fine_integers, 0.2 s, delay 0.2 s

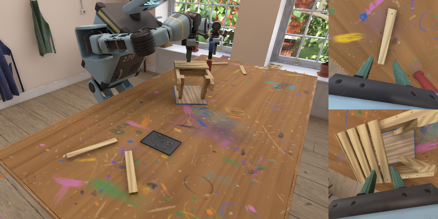R 461 68 224, -10 13 -99, 58 -80 -17, 38. L 341 712 104, 0 1 -100, 64 -77 0, 52. Base. Camera 1023 -962 563, -50 71 -50, 81 58 2
46137,6804,22422,-28384,-9154,756,3798,34129,71214,10436,-29488,-10652,-49,5154,0,0,0

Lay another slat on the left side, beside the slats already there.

46138,6802,22421,-28386,-9151,758,3798,34579,71634,7564,-29520,-10809,-93,5154,0,0,0
